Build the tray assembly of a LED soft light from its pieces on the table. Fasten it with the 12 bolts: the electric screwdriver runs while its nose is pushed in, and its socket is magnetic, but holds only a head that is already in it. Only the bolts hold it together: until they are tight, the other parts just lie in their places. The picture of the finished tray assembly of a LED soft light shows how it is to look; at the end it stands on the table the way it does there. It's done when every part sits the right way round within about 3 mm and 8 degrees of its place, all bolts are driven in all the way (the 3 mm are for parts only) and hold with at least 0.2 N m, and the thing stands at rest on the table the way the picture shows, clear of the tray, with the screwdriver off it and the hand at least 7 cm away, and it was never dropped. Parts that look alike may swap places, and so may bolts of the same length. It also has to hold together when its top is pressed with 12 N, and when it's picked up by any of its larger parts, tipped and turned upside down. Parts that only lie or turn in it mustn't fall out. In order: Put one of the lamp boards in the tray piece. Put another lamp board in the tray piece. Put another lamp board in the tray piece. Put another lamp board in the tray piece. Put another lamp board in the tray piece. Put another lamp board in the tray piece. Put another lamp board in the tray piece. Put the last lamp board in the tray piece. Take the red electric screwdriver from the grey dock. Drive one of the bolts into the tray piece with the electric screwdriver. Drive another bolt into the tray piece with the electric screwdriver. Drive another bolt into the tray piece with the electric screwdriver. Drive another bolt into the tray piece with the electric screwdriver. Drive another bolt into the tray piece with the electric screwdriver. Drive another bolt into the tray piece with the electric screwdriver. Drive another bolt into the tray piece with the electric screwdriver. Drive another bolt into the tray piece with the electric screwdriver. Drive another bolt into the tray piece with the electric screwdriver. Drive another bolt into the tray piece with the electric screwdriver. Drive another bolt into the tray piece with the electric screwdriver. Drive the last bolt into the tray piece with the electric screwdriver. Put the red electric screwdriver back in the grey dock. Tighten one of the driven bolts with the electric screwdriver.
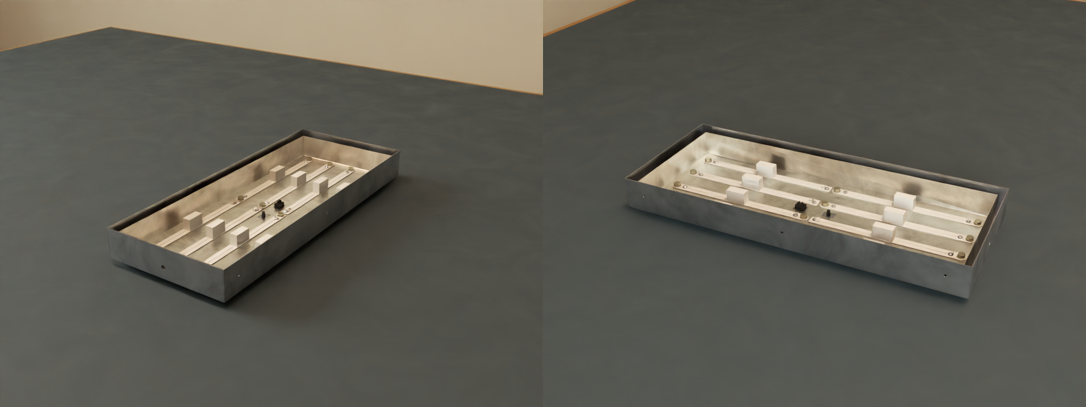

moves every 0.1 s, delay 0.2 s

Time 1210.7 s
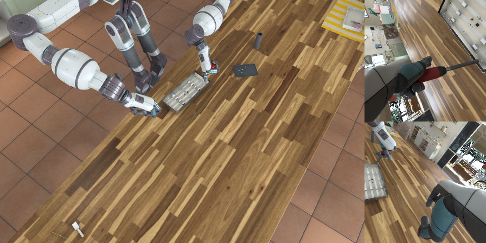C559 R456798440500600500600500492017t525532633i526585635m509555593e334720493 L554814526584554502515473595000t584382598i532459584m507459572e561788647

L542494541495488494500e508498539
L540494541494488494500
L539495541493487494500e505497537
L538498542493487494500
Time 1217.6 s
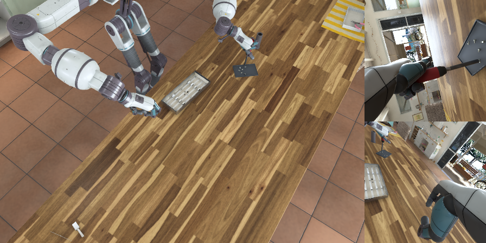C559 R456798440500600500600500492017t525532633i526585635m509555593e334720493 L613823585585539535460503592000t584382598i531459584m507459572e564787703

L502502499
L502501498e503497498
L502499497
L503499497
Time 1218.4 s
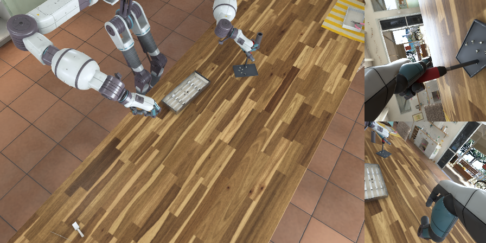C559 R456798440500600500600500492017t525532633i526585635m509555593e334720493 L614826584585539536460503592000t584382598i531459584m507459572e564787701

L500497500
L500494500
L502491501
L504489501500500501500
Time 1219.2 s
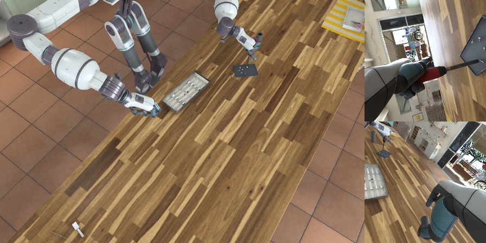C559 R456797440500600500600500492017t525532633i526585635m509555593e333720493 L616822584585539536460503592000t584382598i531459584m507459572e565785701

hold
hold
hold
hold
L500499500
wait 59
L500499499
L503498497500503503500
L508497493502506506500
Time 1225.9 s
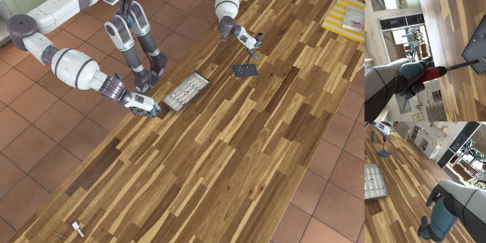C559 R456798440500600500600500492017t525532633i526585635m509555593e334720493 L617821584585539536460503592000t584382598i531459584m507459572e565785702

L518499485505513512500e511478503
L525505475508520518500
L528508468511524521500
L523514463512525521500
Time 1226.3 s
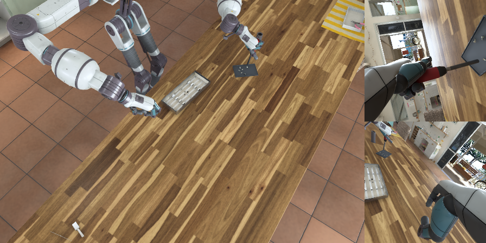C559 R456797441500600500600500492017t525532633i526585635m509555593e334720493 L621821580585545529469496595000t584382598i531459584m507459572e567781702

L516517458513525520500
L509520455515525519500
L503522455517525518500
L497524456518525516500
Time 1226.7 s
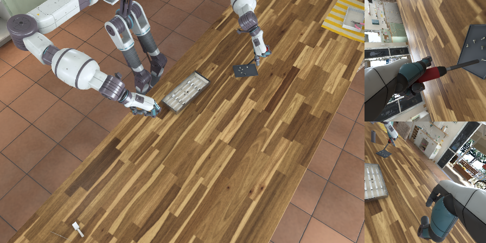C559 R457797441500600500600500492017t525532633i526585635m509555593e334720493 L630828565577562512506474596000t584382598i531459584m507459572e574769693

L489527458519525514500
L483529460520525513500
L479531466520523510500
L480530473518519507500e483502433
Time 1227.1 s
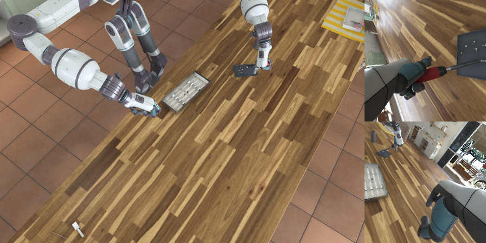C559 R457798440500600500600500492017t525532633i526585635m509555593e334720493 L629839546566575505545456578000t584382598i531459584m507459572e577762667

L486522485512512504500
L495511495
hold
L500501502
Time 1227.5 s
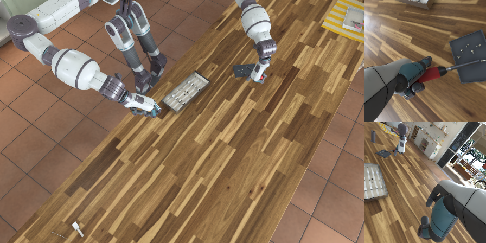C559 R456798440500600500600500492017t525532633i526585635m509555593e333720493 L622851535559580506568446550000t584382598i531459584m507459572e572763642

hold
L499500499501500501500
L499500499
hold
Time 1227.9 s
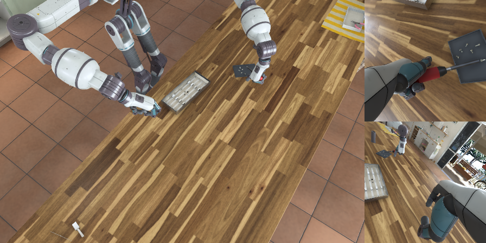C559 R457797441500600500600500492017t525532633i526585635m509555593e334720493 L622852535559580507568446550000t584382598i531459584m507459572e571764641

hold
hold
hold
hold
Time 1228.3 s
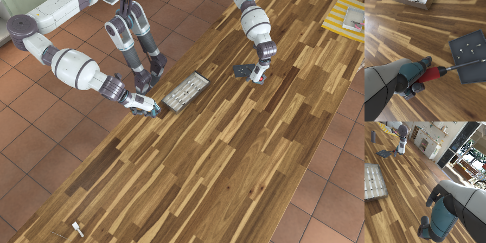C559 R456798440500600500600500492017t525532633i526585635m509555593e333720493 L622852535559581507568446549000t584382598i531459584m507459572e571764640

hold
hold
hold
hold
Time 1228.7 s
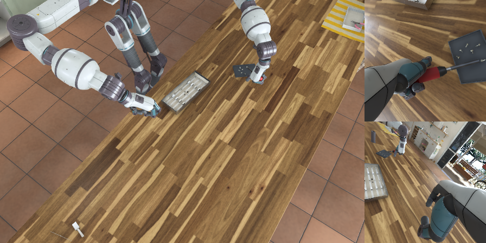C559 R456798440500600500600500492017t525532633i526585635m509555593e334720493 L622852535559581507568446549000t584382598i531459584m507459572e571764640

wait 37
L500500501
L500501502
L500503503
L500504504
L500504504
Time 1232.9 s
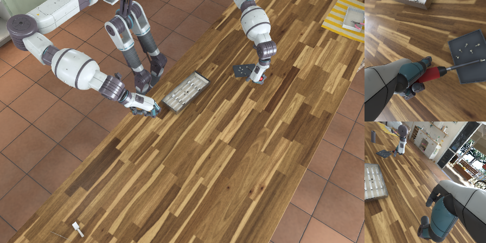C559 R456798440500600500600500492017t525532633i526585635m509555593e334720493 L622853535559581507568446549000t584382598i531459584m507459572e571764641

L500503504
L499501504
L499500504
L499499503
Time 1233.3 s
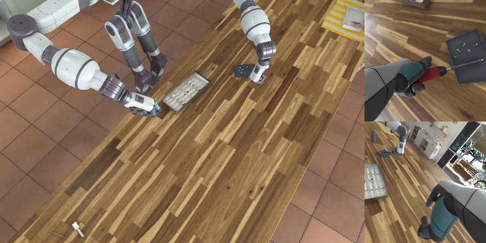C559 R457798440500600500600500492017t525532633i526585635m509555593e334720493 L622855537559581507568446549000t584382598i531459584m507459572e571765642

L499500503
L499501504
L500501504
L500500505
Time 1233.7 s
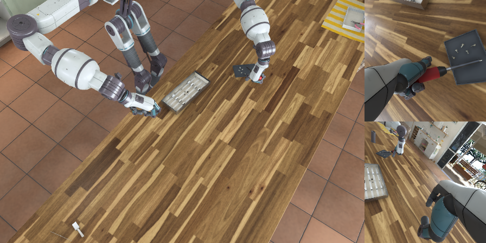C559 R456798440500600500600500492017t525532633i526585635m509555593e334720493 L621855538559581507568446549000t584382598i531459584m507459572e572765644

L499499505
L499500505
L499500504
hold
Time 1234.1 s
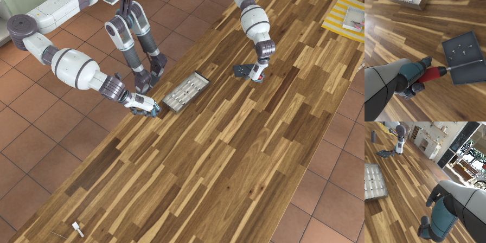C559 R456798440500600500600500492017t525532633i526585635m509555593e334720493 L621855541559581507568446549000t584382598i531459584m507459572e572766646

L499499502
hold
L500498502
L500498502
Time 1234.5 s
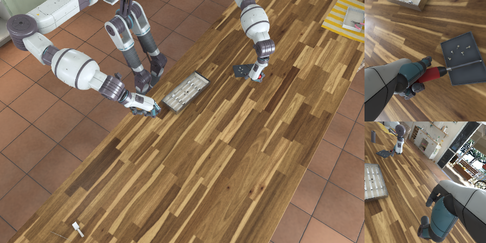C559 R456798440500600500600500492017t525532633i526585635m509555593e333720493 L621855541559581508568446549000t584382598i531459584m507459572e572766647

L500497502
L500497501
L500497500
L500496499
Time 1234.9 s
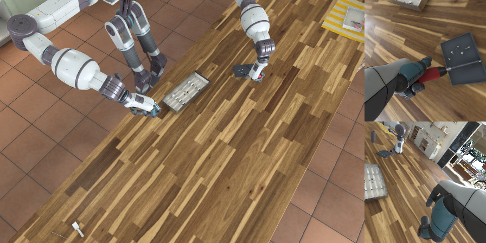C559 R456798440500600500600500492017t525532633i526585635m509555593e334720493 L621855542559581507568446549000t584382598i531459584m507459572e573765647

L501494498
L501491496
L500490494
L499490494
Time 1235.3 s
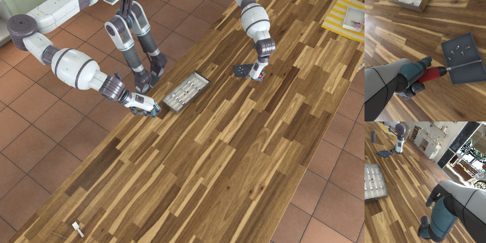C559 R457797440500600500600500492017t525532633i526585635m509555593e334720493 L621853541559581507568446549000t584382598i531459584m507459572e573765648

L499492495
L500495496
hold
hold
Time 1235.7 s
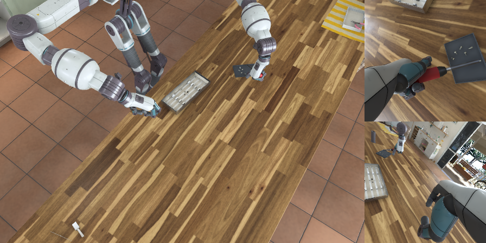C559 R456798440500600500600500492017t525532633i526585635m509555593e334720493 L621850539559581507568446549000t584382598i531459584m507459572e573763646

L499499500
hold
hold
hold
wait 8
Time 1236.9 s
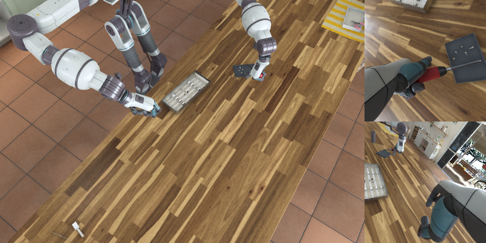C559 R456798440500600500600500492017t525532633i526585635m509555593e334720493 L621850539559581507568446549000t584382598i531459584m507459572e573763645

hold
hold
hold
hold
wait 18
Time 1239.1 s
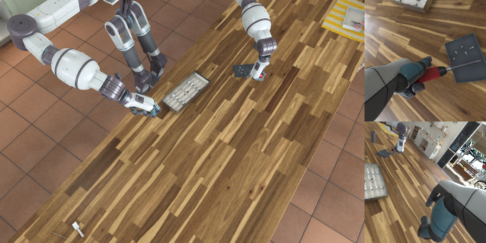C559 R456798440500600500600500492017t525532633i526585635m509555593e334720493 L621850539559581507568446549000t584382598i531459584m507459572e573763645

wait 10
L499498500
L499493500
L497486498
L488477494499499500500e505488504
L477470489497499500500
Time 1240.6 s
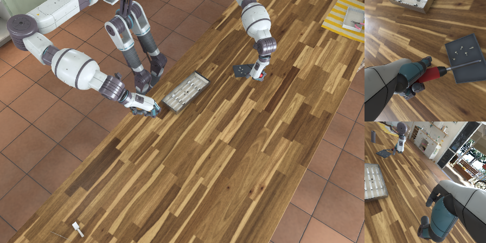C559 R456798440500600500600500492017t525532633i526585635m509555593e334720493 L621849539559581507568446549000t584382598i531459584m507459572e573763646

L468468485495498499500
L463470484492496498500
L460471486489495498500
L461470490486495497500e507495525
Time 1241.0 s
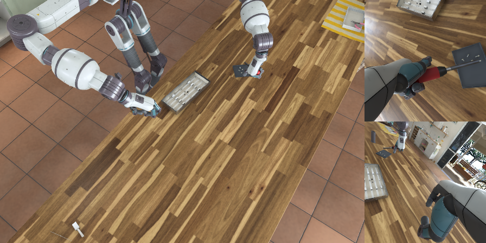C559 R457797440500600500600500492017t525532633i526585635m509555593e334720493 L613838534560580505567447553000t584382598i531459584m507459572e575758648

L459472491484494496500
L458473492483494495500
L456476494483494495500
L455478496484494495500
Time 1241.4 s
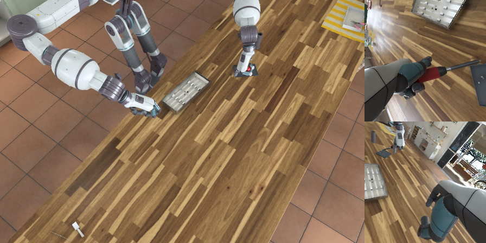C559 R457798440500600500600500492017t525532633i526585635m509555593e334720493 L597826529564576495559455567000t584382598i531459584m507459572e578757657

L453482496484494494500
L452482494484494493500
L451484495484494493500
L450485496484495493500
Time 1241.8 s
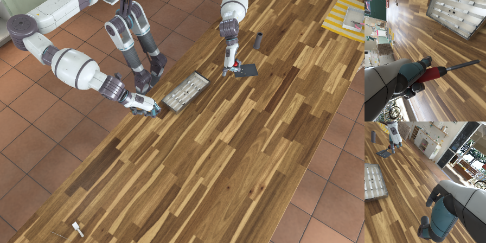C559 R456798440500600500600500492017t525532633i526585635m509555593e333720493 L578817526572568484548468582000t584382598i531459584m507459572e577763664

L448488498484494492500
L447490500484494491500
L445495498485494492500e477538483
L445499495487495492500
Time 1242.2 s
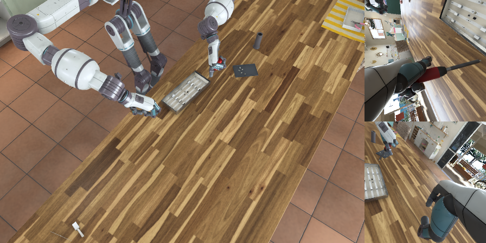C559 R456797440500600500600500492017t525532633i526585635m509555593e334720493 L558810524580556476538484591000t584382598i531459584m507459572e571776663

L447503490490496493500
L450508487493497494500
L457514486495497496500e473525470
L464522487
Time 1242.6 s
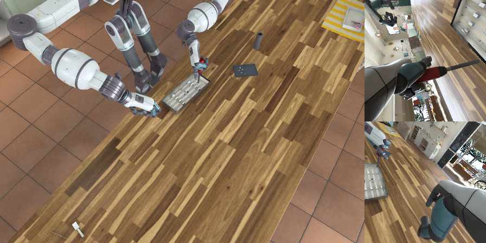C559 R456797441500600500600500492017t525532633i526585635m509555593e334720493 L536808522586542472531499595000t584382598i531459584m507459572e561792654

L479525492
L492524497
L500518500
L500511501
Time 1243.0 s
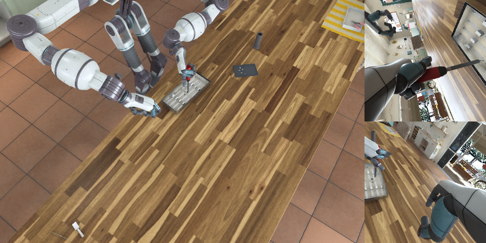C559 R456798440500600500600500492017t525532633i526585635m509555593e334720493 L521816516589537473528502596000t584382598i531459584m507459572e551801645

L500505501
L500502500
hold
hold
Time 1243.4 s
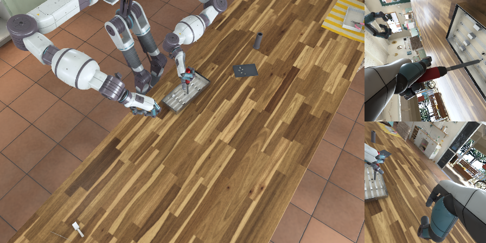C559 R457797441500600500600500492017t525532633i526585635m509555593e334720493 L521822516589537473528502596000t584382598i531459584m507459572e549804646

hold
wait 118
L499500500
L499501499e501498499
L499502499
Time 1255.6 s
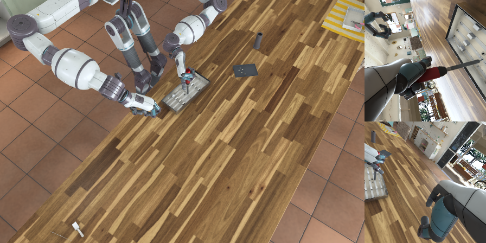C559 R456798440500600500600500492017t525532633i526585635m509555593e334720493 L522822516589537473528502596000t584382598i531459584m507459572e549804646

L500502499
L500503500
L500502500
L500502501
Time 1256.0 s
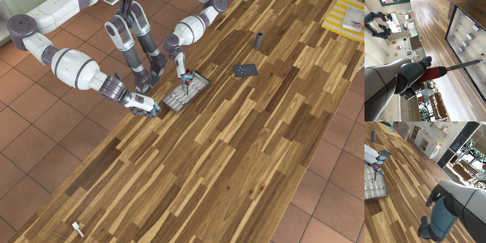C559 R456798440500600500600500492017t525532633i526585635m509555593e334720493 L521823516589537473528502596000t584382598i531459584m507459572e549803646

L500502501
L500502500
hold
L499501500
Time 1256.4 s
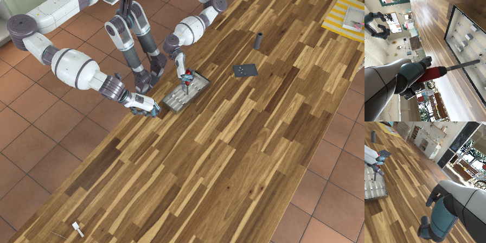C559 R456798440500600500600500492017t525532633i526585635m509555593e334720493 L521824516589537473528502596000t584382598i531459584m507459572e549804646

hold
hold
L501500500
hold
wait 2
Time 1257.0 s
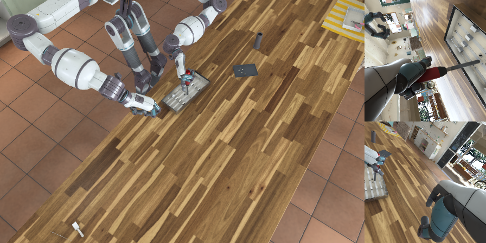C559 R456798441500600500600500492017t525532633i526585635m509555593e334720493 L521824516589538473528502596000t584382598i531459584m507459572e549804646

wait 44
L500501499
hold
L500501500
hold
hold
hold
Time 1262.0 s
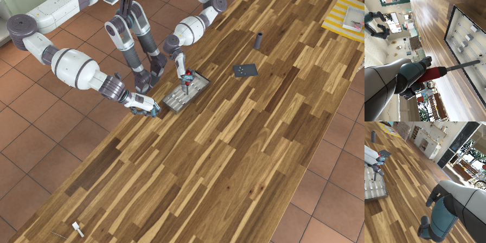C559 R456797441500600500600500492017t525532633i526585635m509555593e334720493 L521824516588538473528502596000t584382598i531459584m507459572e549804646

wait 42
L500500500
L500498500
L500496500
L499495500
L499495500
hold
hold
